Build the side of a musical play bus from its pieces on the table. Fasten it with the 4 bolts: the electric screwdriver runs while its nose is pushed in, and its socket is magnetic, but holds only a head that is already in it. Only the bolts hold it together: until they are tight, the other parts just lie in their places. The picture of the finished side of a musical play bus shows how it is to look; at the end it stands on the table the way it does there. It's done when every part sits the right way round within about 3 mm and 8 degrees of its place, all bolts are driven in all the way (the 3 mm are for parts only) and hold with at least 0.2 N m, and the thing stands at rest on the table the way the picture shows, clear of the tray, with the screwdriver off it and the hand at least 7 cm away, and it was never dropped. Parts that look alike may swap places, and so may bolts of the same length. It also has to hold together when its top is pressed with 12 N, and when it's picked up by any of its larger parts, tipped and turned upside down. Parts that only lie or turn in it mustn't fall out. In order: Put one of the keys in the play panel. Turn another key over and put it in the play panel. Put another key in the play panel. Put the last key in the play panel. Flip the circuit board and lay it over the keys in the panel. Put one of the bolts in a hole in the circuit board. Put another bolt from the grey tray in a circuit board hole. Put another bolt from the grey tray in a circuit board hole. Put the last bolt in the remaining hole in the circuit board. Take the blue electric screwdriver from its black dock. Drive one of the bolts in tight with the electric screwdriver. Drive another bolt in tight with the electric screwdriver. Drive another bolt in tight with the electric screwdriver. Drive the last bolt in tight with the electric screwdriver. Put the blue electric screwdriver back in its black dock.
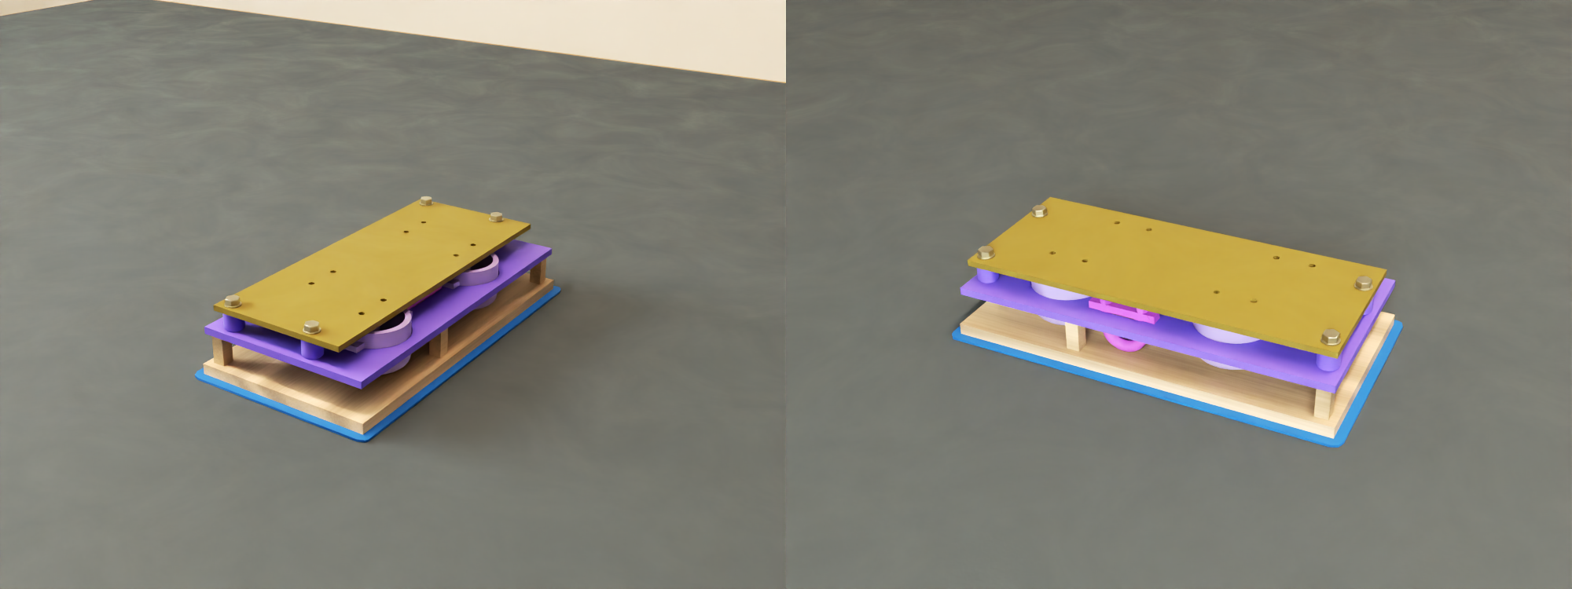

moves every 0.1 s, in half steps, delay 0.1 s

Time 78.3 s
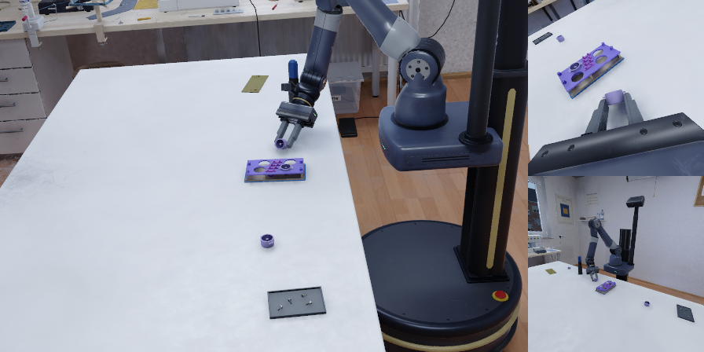C531 R497724664454556431417500555030e538608699

hold
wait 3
R500502500
R502508500
R502510500
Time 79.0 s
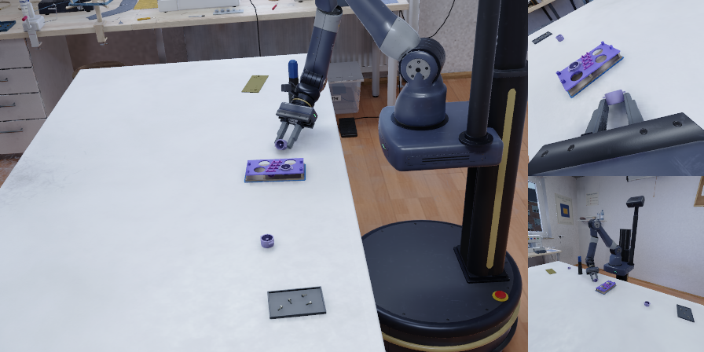C531 R497725664454556431417500555030e538609699

R502500500
hold
hold
hold
